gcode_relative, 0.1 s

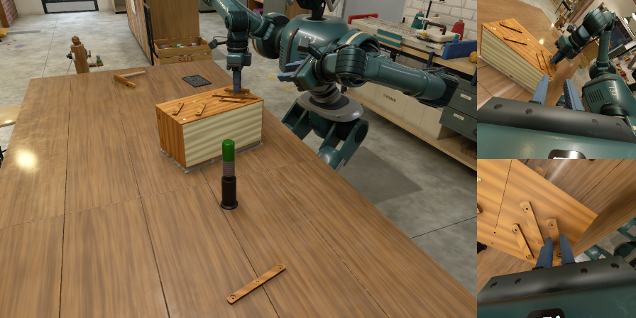R 398 14 952, 1 0 -100, -73 -69 -1, 15. L 409 253 1069, 0 -94 -34, -87 -17 47, 30. Base. Camera 1064 917 1373, -51 -68 -53, -80 60 0

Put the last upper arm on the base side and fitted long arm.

T1 G91 G1 X0.8 Y-0.6 Z-2.0 A0.0 B0.0 C0.0 S0.0
